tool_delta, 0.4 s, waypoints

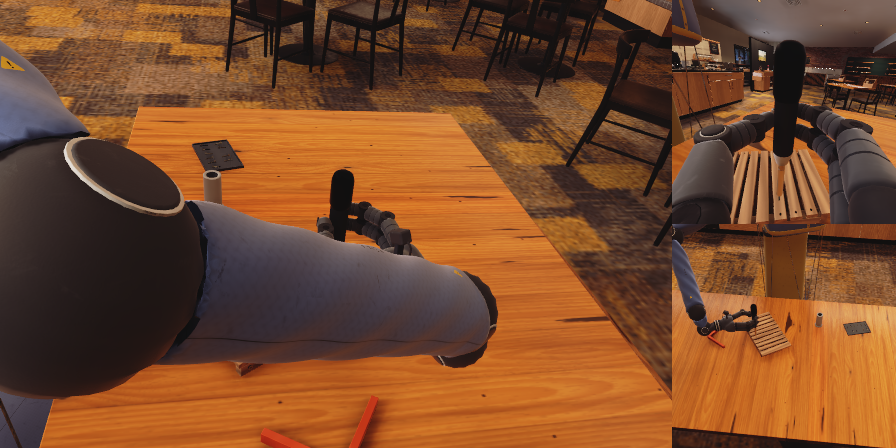R 52 488 679, -56 0 83, 83 -1 56, 21, tips 0 -22 175, 15 22 177, -15 22 177. Base. Camera 708, 6 58 81, 100 -10 0

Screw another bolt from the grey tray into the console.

R485502497500501501486t500519492i500485494m500486496 B500500500
